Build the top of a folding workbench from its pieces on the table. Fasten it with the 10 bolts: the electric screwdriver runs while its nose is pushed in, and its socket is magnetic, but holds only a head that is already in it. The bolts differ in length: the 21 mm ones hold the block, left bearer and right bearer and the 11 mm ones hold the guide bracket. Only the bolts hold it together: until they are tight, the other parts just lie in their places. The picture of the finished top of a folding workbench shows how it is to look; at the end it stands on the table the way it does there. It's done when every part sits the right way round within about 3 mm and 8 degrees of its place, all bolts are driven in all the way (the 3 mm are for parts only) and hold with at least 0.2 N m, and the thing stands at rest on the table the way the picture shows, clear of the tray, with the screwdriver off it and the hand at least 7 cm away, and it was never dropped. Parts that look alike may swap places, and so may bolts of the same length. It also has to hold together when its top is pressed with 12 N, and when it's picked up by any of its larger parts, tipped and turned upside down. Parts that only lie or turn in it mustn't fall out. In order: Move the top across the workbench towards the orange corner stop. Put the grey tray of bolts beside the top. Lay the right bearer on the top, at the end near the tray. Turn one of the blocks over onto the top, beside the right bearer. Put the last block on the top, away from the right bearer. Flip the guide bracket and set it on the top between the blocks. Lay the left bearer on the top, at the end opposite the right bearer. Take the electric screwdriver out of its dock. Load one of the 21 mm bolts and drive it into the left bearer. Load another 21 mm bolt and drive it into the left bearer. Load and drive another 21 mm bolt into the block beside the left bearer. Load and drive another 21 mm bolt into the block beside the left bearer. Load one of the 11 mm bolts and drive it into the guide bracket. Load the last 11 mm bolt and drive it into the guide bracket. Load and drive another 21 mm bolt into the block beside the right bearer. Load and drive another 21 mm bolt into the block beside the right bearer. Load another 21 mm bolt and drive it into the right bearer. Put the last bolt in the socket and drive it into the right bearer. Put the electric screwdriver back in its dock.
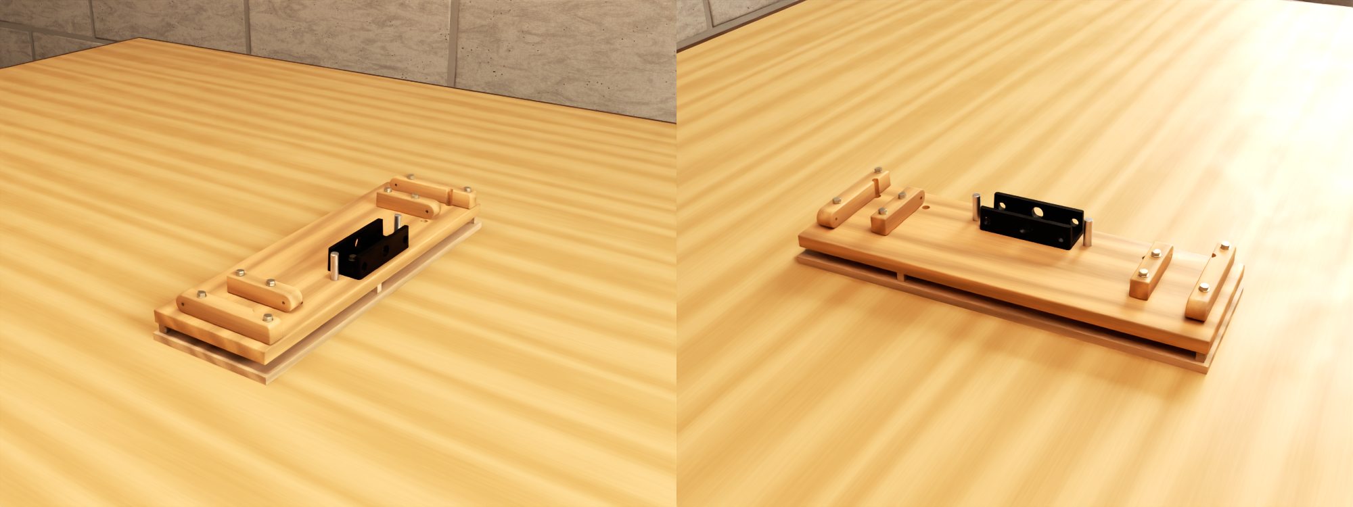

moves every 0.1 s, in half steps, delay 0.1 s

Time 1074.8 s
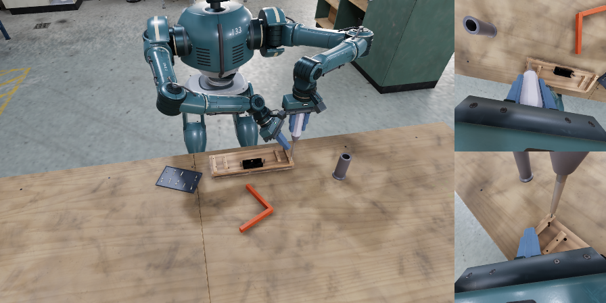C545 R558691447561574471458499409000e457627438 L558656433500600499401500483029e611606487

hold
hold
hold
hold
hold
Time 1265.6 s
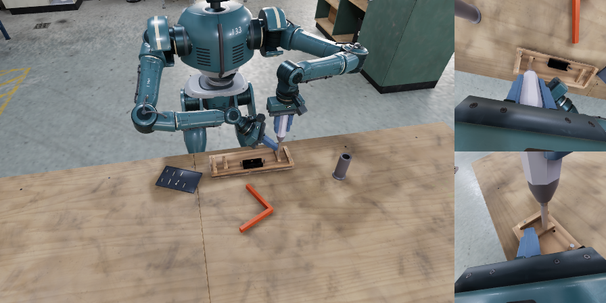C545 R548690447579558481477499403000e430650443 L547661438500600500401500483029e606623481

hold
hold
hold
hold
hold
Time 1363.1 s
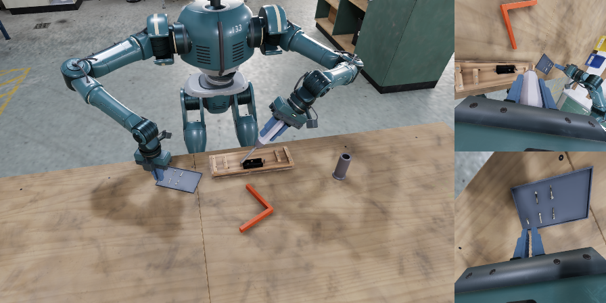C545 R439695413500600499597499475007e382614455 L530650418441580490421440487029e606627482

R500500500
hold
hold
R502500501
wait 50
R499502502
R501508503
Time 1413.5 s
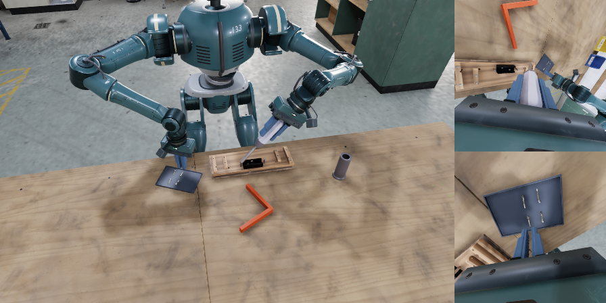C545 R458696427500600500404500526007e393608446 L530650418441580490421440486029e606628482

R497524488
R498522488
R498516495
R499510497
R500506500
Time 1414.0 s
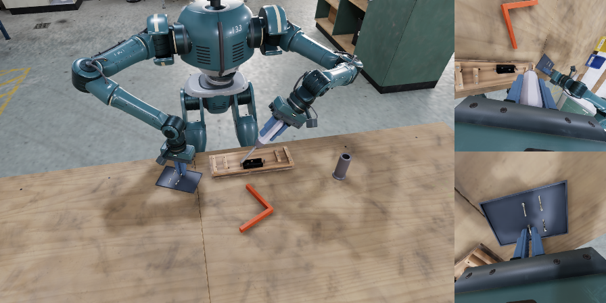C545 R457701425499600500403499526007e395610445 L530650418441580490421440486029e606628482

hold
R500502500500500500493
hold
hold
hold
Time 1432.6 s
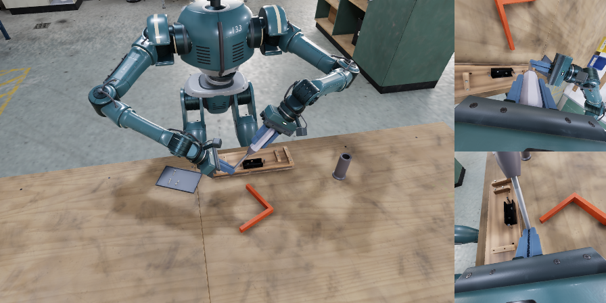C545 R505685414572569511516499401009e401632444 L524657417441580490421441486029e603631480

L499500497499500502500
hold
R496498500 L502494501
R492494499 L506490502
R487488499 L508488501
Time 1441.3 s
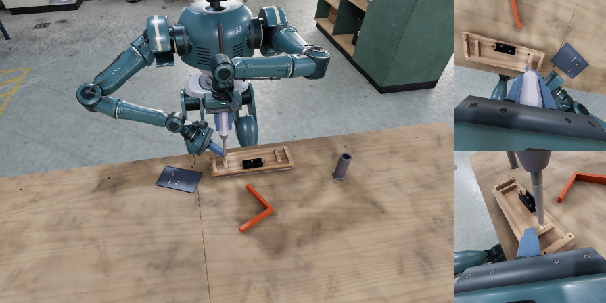C545 R498690438579558481477499403000e383639460 L497653431500600500401500483029e568608456

L501502492
L500504494
L502504496
L501504498
L500504500
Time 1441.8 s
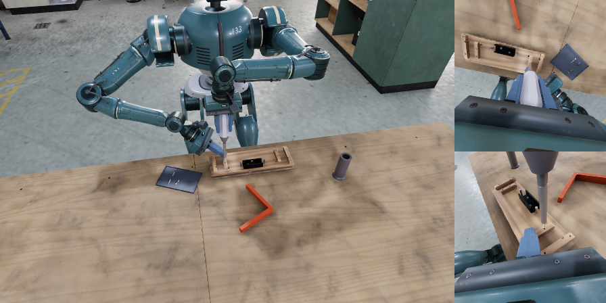C545 R498690438579558481477499403000e383639460 L498654430500600500401500483029e568608456

L498506499
L498504499
L500504500
L500504500
L500504500
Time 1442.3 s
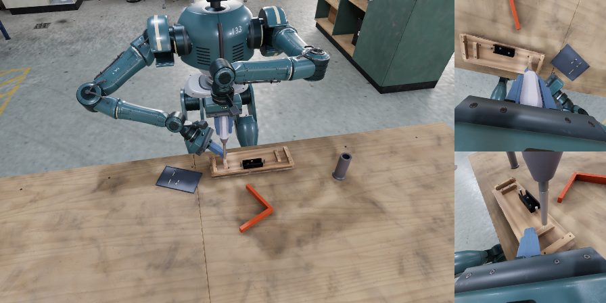C545 R498690438579558481477499403000e383639460 L497656430500600500401500483029e568609456

L500502500
hold
L500500500
hold
hold
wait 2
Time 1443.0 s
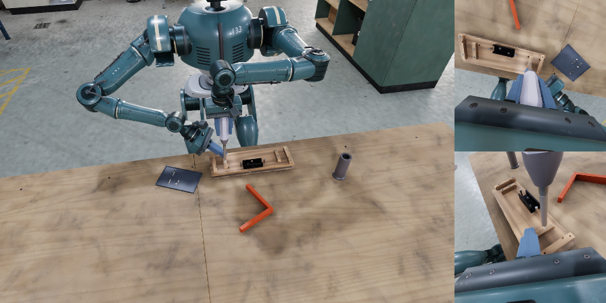C545 R498690438579558481477499403000e383639460 L497656430500600500401500483029e568610456

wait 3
L500502500
L500506500
L500508500
L500506500
L500506500
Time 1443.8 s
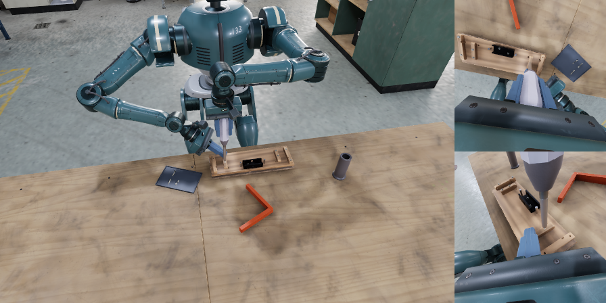C545 R498690438579558481477499403000e383639460 L497658430500600500401500483029e568610456

L500506500
L500506500
L500506500
L500508500
hold
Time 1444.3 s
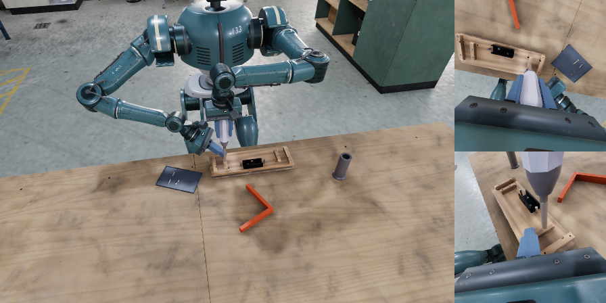C545 R498690438579558480477499403000e383639460 L497659430500600500401500483029e568611456

L500508500
hold
L500508500
hold
L500508500
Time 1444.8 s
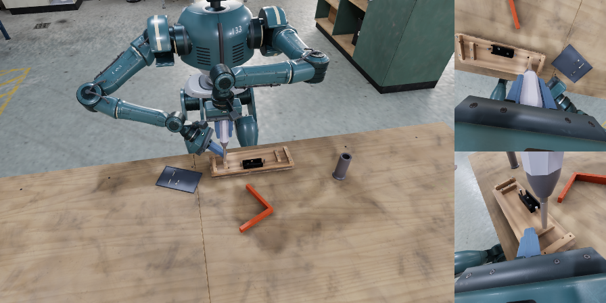C545 R498690438579558481477499403000e383639460 L497659430500600500401500483029e568611456

hold
L500508500
hold
L500510500
hold
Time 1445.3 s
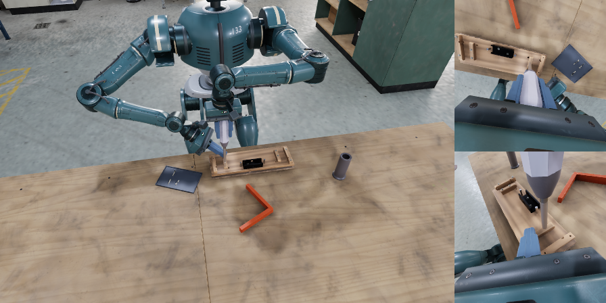C545 R498690438579558481477499403000e383639460 L497660430500600500401500483029e568611456

hold
hold
hold
hold
L500508500
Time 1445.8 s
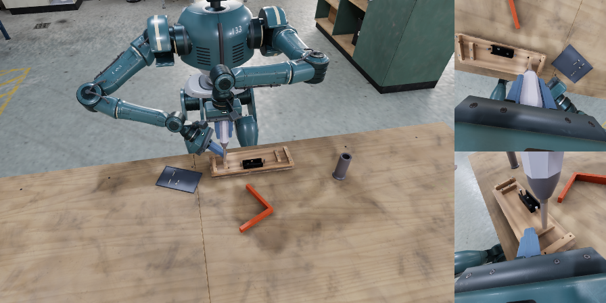C545 R498690438579558481477499403000e383639460 L497660430500600500401500483029e568611456

L500510500
hold
hold
hold
hold
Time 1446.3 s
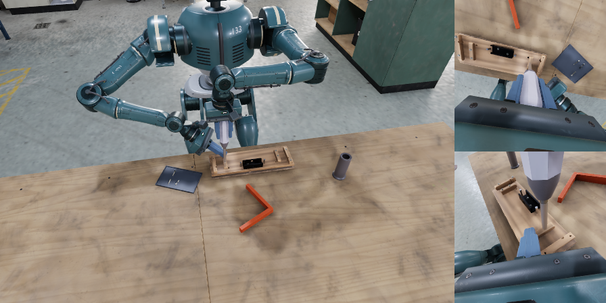C545 R498690438579558481477499403000e383639460 L497660430500600500401500483029e568612456

hold
hold
L500510500
hold
hold
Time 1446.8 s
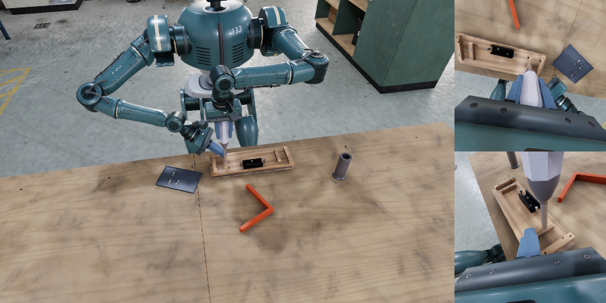C545 R498690438579558481477499403000e383639460 L497660430500600500401500483029e568612456

hold
hold
hold
L500510500
hold
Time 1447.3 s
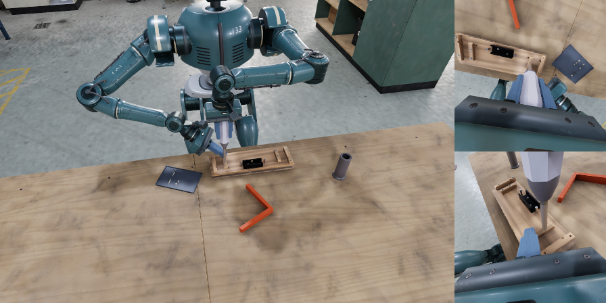C545 R498690438579558481477499403000e383639460 L497661430500600500401500483029e568612456

hold
hold
hold
hold
hold
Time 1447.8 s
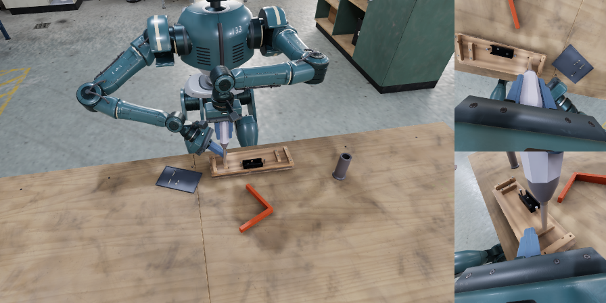C545 R498690438579558481477499403000e383639460 L497661430500600500401500483029e568612456

L501510498
hold
hold
L500508500
hold
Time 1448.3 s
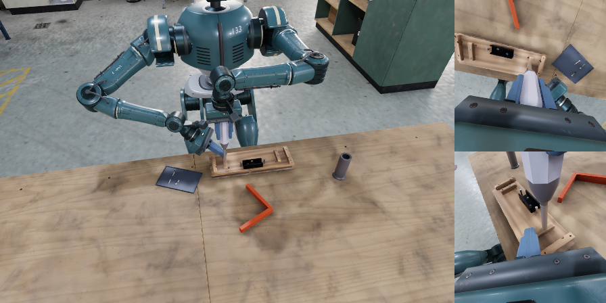C545 R498690438579558481477499403000e383639460 L497661430500600500401500483029e568612456

L500510500
hold
hold
hold
hold
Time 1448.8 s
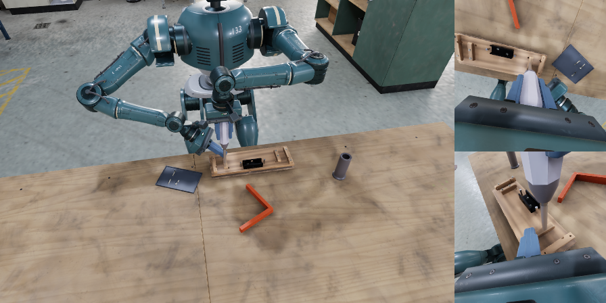C545 R498690438579558481477499403000e383639460 L497661430500600500401500483029e568612456

hold
hold
hold
hold
hold
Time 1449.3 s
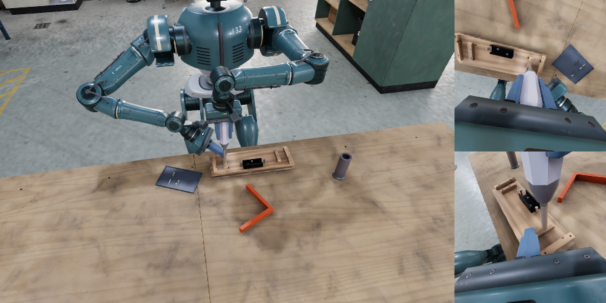C545 R498690438579558481477499403000e383639460 L497661430500600500401500483029e568612456

hold
hold
hold
hold
hold
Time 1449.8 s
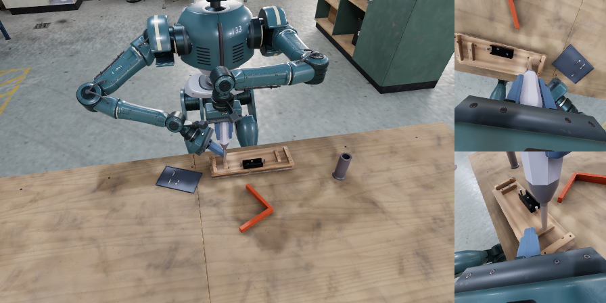C545 R498690438579558481477499403000e383639460 L497661430500600500401500483029e568612456

hold
hold
hold
L500506500
L500502500
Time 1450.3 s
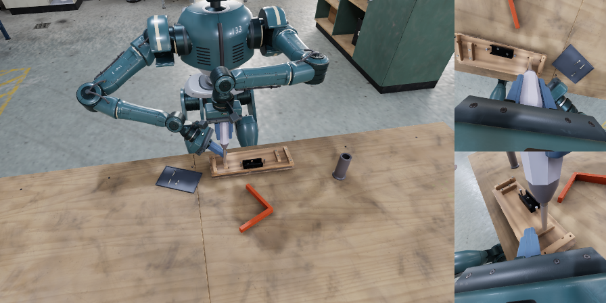C545 R498690438579558481477499403000e383639460 L497661430500600500401500483029e568612456

L500496500
L501490498
L501484498
L500472500
L498472499
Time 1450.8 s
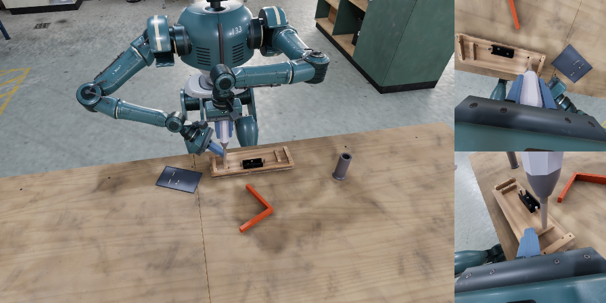C545 R498690438579558481477499403000e383639460 L497658430500600500401500483029e568610456

L500478500
R500498500 L508486497498500504500
R499490502499498502500 L518492494498500510500
R494480500497496507500 L535492489496500520500
R486476496496492516500 L551490482495500528500
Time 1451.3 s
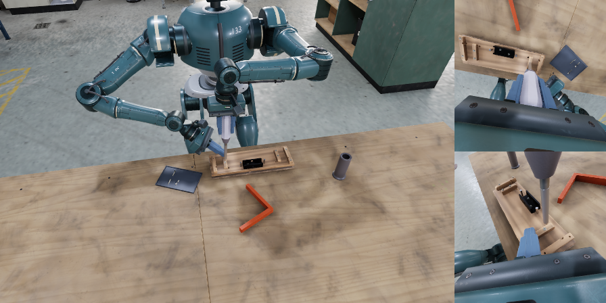C545 R498688438578560481478498402000e382637459 L501654429493600499402492483029e574610458

R475476492491484527500 L566486478494500534500
R465478490489478537514 L575486475494500539500
R453484487485472546506 L580484475494498541500
R446488484483464551506 L580484475493498543500
R441488481485458552500 L573484476493500538500
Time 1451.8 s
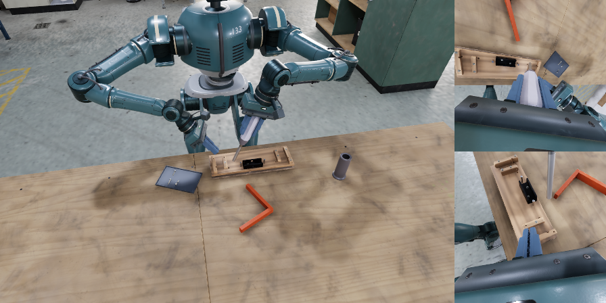C545 R488683435557581487503483402004e384622454 L520650422458591493411458484028e599620473

R436488482487456551500 L563488479493500532500
R434492481489452547500 L546492484494500524500
R434496477490448546504 L529498488497500516500
R434506477492444540500 L511500494498500510500
R433516478493442536500e509480493 L501504498
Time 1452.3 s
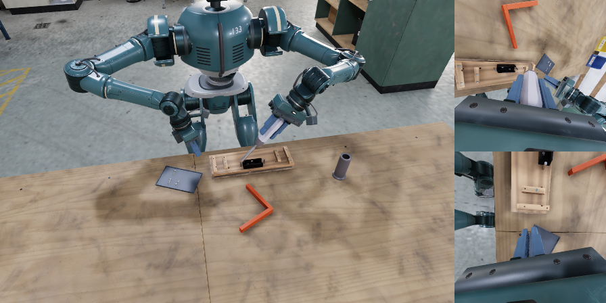C545 R471682430523597495552483416007e387612450 L531649418441580489421440486029e607625483

R433526478496440531500
R436532477498438525500 L497502501
R436538477500440520500
R440536477498444514500 L498500499
R451532482498454510500
